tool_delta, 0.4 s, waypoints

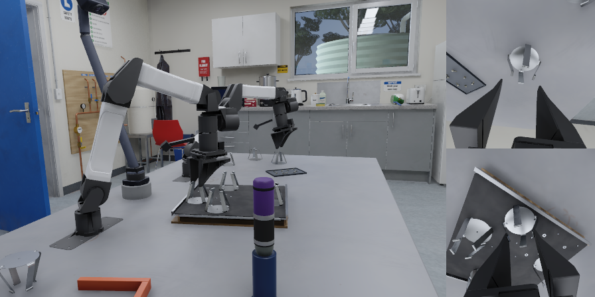R -87 256 954, -2 100 1, -57 -2 82, 43. L 261 257 1576, 21 97 -13, 47 2 88, 60. Camera 344, 0 16 99, 100 3 0

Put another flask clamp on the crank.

R500500500500500499515 L500499500499501500499
